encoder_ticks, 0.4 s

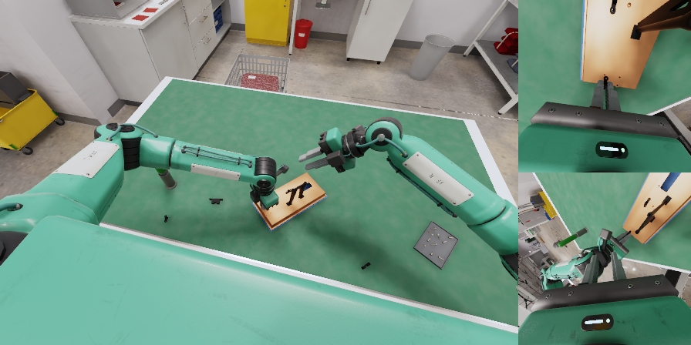R joints 51 38 -60 108 -91 64 65, 530 -28 275, -4 73 -69, -19 -68 -71, 24. L joints 62 29 -99 102 60 -73 34, 473 83 58, 0 -1 -100, -70 -71 1, 6. Torso joints 750. Base. Camera 126 16 770, 56 13 -82, 23 -97 0
2628,2476,1368,3273,1017,2772,2785,24,2753,2383,920,3209,2736,1212,2435,6,750,0,0,2048

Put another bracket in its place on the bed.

2628,2476,1368,3273,1017,2772,2785,24,2746,2384,918,3201,2731,1220,2430,0,750,0,0,2048
